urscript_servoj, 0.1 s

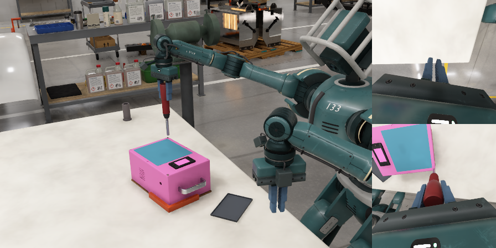R joints 107 47 -81 52 -93 112 -25, 546 -437 309, 2 2 -100, 49 -87 -1, 34. L joints 102 66 -79 103 -79 110 -56, 421 340 266, 0 -1 -100, -100 9 0, 9. Torso joints 316. Base. Camera 792 1140 833, -19 -91 -38, -97 22 -5
servoj([1.8629, 0.8217, -1.4159, 0.9022, -1.6285, 1.9545, -0.4282]) # right
rq_move(176) # right
servoj([1.7864, 1.1469, -1.3776, 1.7895, -1.3862, 1.9230, -0.9800]) # left
rq_move(235) # left
set_torso([0.316])
set_base([0.000, 0.000, 0.0000])

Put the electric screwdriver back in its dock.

servoj([1.9181, 0.7948, -1.4554, 0.8509, -1.6131, 1.9712, -0.4525]) # right
rq_move(254) # right
servoj([1.7901, 1.1455, -1.3758, 1.7879, -1.3843, 1.9270, -0.9792]) # left
rq_move(233) # left
set_torso([0.314])
set_base([0.000, 0.000, 0.0001])
